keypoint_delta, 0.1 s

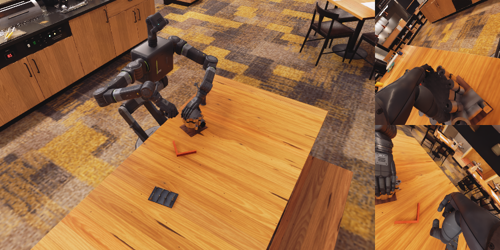R -126 1081 1252, 0 100 0, 97 0 -23, 11, tips 17 29 106, 17 65 108, 6 44 74, -10 40 66, -21 39 60. L 9 1253 1476, 3 100 -7, 87 1 49, 96, tips 15 7 123, 21 -122 111, 4 -108 125, -12 -114 118, -28 -109 98. Base. Camera 1383, -1 67 74, 100 2 0

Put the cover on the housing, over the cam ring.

R500500500504500499495500501t500500500i500500500m500500500r500500500l500500500 L500505500501501499501501499t499501499i500499500m500499500r500499500l500499500 B500500500
